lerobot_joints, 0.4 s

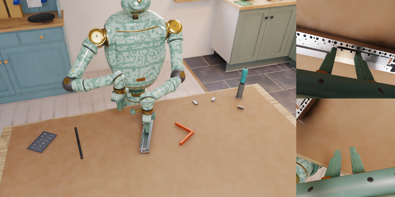R joints 46 43 -62 130 103 -130 81, 332 -169 120, 0 0 -100, 64 -77 0, 21. L joints 52 -2 -65 68 76 -112 -15, 457 -41 32, 1 -1 -100, -93 36 -1, 40. Torso joints 341. Base. Camera 1578 -330 1108, -78 21 -60, 27 96 -1
{"right_j1.pos": 45.6, "right_j2.pos": 42.8, "right_j3.pos": -62.1, "right_j4.pos": 129.7, "right_j5.pos": 102.5, "right_j6.pos": -130.2, "right_j7.pos": 80.7, "right_grip.pos": 19, "left_j1.pos": 51.9, "left_j2.pos": -2.5, "left_j3.pos": -65.1, "left_j4.pos": 68.3, "left_j5.pos": 75.9, "left_j6.pos": -111.7, "left_j7.pos": -15.3, "left_grip.pos": 36, "t1.pos": 340.9, "forward.pos": 0.0, "left.pos": 0.0, "turn_left.pos": 0.0}

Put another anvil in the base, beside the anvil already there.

{"right_j1.pos": 45.6, "right_j2.pos": 42.7, "right_j3.pos": -62.1, "right_j4.pos": 129.7, "right_j5.pos": 102.5, "right_j6.pos": -130.3, "right_j7.pos": 80.7, "right_grip.pos": 19, "left_j1.pos": 51.7, "left_j2.pos": -2.2, "left_j3.pos": -65.2, "left_j4.pos": 68.5, "left_j5.pos": 75.7, "left_j6.pos": -111.4, "left_j7.pos": -15.4, "left_grip.pos": 30, "t1.pos": 340.9, "forward.pos": 0.0, "left.pos": 0.0, "turn_left.pos": 0.0}
